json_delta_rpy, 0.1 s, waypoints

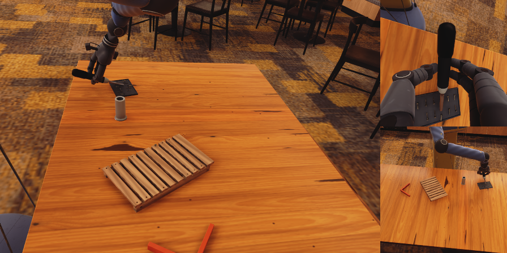R 568 251 68, -34 29 -90, 22 95 22, 22, tips 0 -22 175, 15 22 177, -15 22 177. Base. Camera 275 -962 708, 46 67 -58, 86 -50 10

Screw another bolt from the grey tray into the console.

{"arm": {"position": {"x": -5.1, "y": -0.4, "z": 3.1}, "rotation": {"roll": 2.1, "pitch": -0.2, "yaw": -0.6}, "grip": 0.05, "thumb": {"thumb_x": 0.0, "thumb_y": 19.2, "thumb_z": -8.1}, "index": {"index_x": 0.0, "index_y": -14.8, "index_z": -5.9}, "middle": {"middle_x": 0.0, "middle_y": -15.1, "middle_z": -5.0}}}
